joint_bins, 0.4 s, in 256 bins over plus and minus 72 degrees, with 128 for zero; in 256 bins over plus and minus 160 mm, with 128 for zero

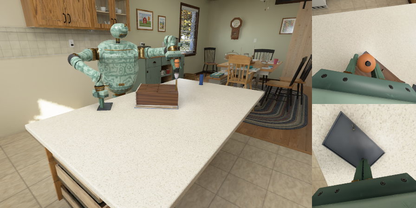R joints 102 30 -112 70 -105 81 -115, 615 -221 785, 0 2 -100, 77 64 1, 2. L joints 109 38 -77 68 99 -97 62, 725 313 1048, 53 5 -85, 7 -100 -1, 35. Torso joints 228. Base. Camera 1854 -267 1240, -88 33 -35, 35 94 0

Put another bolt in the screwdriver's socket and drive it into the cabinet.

119 142 149 147 146 115 151 7 129 131 132 148 141 122 122 0 128 128 128 128
